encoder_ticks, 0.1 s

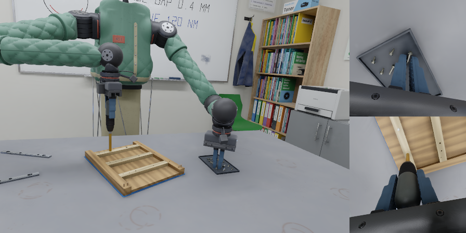R joints 67 43 -81 118 -109 91 -31, 644 -112 171, 0 0 -100, 97 26 0, 31. L joints 34 28 -35 87 40 -103 169, 816 262 15, -3 2 -100, -64 -77 1, 7. Torso joints 756. Camera 1452 -152 362, -91 33 -23, 33 94 7
2808,2533,1124,3389,813,3086,1691,31,2439,2366,1651,3033,2504,877,3972,7,756

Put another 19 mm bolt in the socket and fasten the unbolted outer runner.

2804,2534,1122,3388,808,3081,1690,0,2442,2364,1651,3031,2505,873,3972,9,755
